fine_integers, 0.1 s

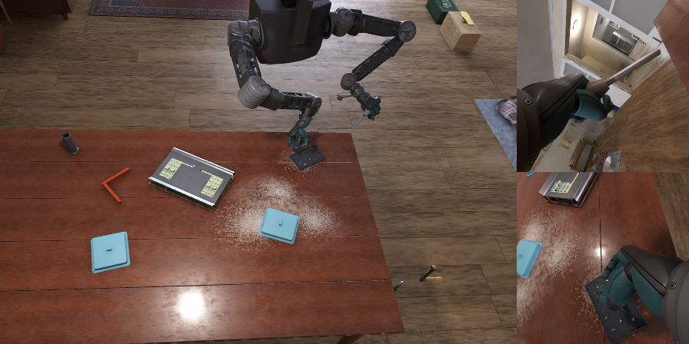R 431 -59 69, 78 8 -62, -37 -74 -56, 3, tips 18 34 106, 19 60 108, 6 44 74, -10 40 66. L 377 360 117, 44 51 -74, -86 -2 -52, 0, tips 36 -61 104, 20 -34 72, 5 -34 71, -9 -30 66. Base. Camera 1409 -729 1419, -54 26 -80, 33 94 8
43135,-5859,6908,-23758,8665,-11089,274,1769,3407,10632,1856,6005,10812,640,4357,7409,-998,4037,6616,37690,35959,11721,-18370,15499,-44,0,3581,-6095,10413,1955,-3442,7236,525,-3389,7134,-911,-3035,6566,0,0,0

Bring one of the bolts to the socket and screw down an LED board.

42160,-4665,5938,-26332,4538,-9584,271,1769,3413,10631,1853,6009,10816,636,4361,7358,-996,4037,6625,37777,35973,11829,-18397,15512,-60,0,3461,-6364,10286,2154,-4460,5755,557,-4570,5661,-1015,-4336,5323,3,0,1
